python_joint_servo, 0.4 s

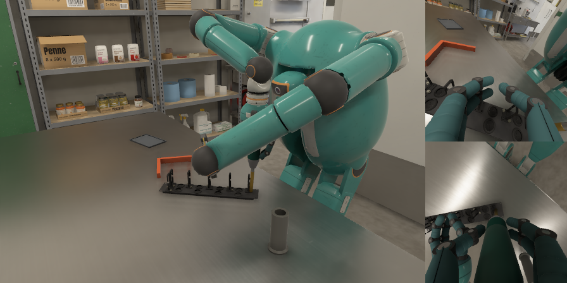R joints 118 22 -96 99 -79 68 148, 357 84 906, 2 -3 -100, -64 77 -3, 36, tips 0 -27 145, 12 25 146, -12 27 146. L joints 91 35 -105 62 -9 70 166, 436 -9 846, -53 -71 -47, -85 48 23, 8, tips 0 13 146, 12 -12 147, -12 -12 146. Torso joints 462. Base. Camera 889 732 1259, -48 -80 -36, -85 52 -2
right.servo_j([2.062, 0.381, -1.674, 1.727, -1.375, 1.195, 2.580])
right.gripper.move(0.036)
right.move_thumb(0.000, -0.027, 0.145)
right.move_index(0.012, 0.025, 0.146)
right.move_middle(-0.012, 0.027, 0.146)
left.servo_j([1.591, 0.617, -1.838, 1.082, -0.153, 1.214, 2.897])
left.gripper.move(0.008)
left.move_thumb(0.000, 0.013, 0.146)
left.move_index(0.012, -0.012, 0.147)
left.move_middle(-0.012, -0.012, 0.146)
torso.move(0.462)
base.move(0.000, 0.000, 0.000)

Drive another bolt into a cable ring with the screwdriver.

right.servo_j([2.062, 0.386, -1.676, 1.734, -1.384, 1.188, 2.585])
right.gripper.move(0.033)
right.move_thumb(0.000, -0.025, 0.145)
right.move_index(0.012, 0.023, 0.146)
right.move_middle(-0.012, 0.024, 0.146)
left.servo_j([1.587, 0.608, -1.840, 1.065, -0.155, 1.218, 2.897])
left.gripper.move(0.015)
left.move_middle(-0.012, -0.027, 0.151)
